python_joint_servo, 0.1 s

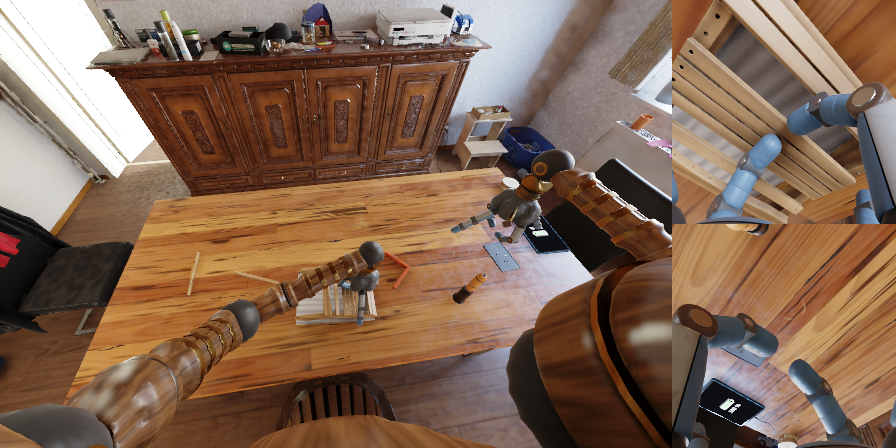R joints 93 72 -91 105 72 -94 16, 514 -631 318, 0 0 -100, 100 -9 0, 21, tips 0 -21 163, 146 0 158, 0 20 163, -146 0 158. L joints 3 31 -75 87 25 -100 156, 482 -148 66, 5 10 -99, -9 -99 -11, 16, tips 0 18 162, 139 0 163, 0 -18 162, -136 0 165. Torso joints 509. Base. Camera 110 -16 987, 61 -9 -79, -14 -99 0
right.servo_j([1.626, 1.257, -1.582, 1.826, 1.263, -1.634, 0.279])
right.gripper.move(0.021)
right.move_thumb(0.000, -0.021, 0.163)
right.move_index(0.146, 0.000, 0.158)
right.move_middle(0.000, 0.020, 0.163)
right.move_ring(-0.146, 0.000, 0.158)
left.servo_j([0.057, 0.534, -1.305, 1.520, 0.437, -1.740, 2.729])
left.gripper.move(0.016)
left.move_thumb(0.000, 0.018, 0.162)
left.move_index(0.139, 0.000, 0.163)
left.move_middle(0.000, -0.018, 0.162)
left.move_ring(-0.136, 0.000, 0.165)
torso.move(0.509)
base.move(0.000, 0.000, 0.000)

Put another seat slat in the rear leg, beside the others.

right.move_index(0.145, 0.000, 0.158)
right.move_middle(0.000, 0.020, 0.162)
right.move_ring(-0.146, 0.000, 0.157)
left.servo_j([0.058, 0.534, -1.305, 1.522, 0.438, -1.741, 2.729])
left.gripper.move(0.017)
left.move_index(0.144, 0.000, 0.159)
left.move_middle(0.000, -0.017, 0.163)
left.move_ring(-0.145, 0.000, 0.158)
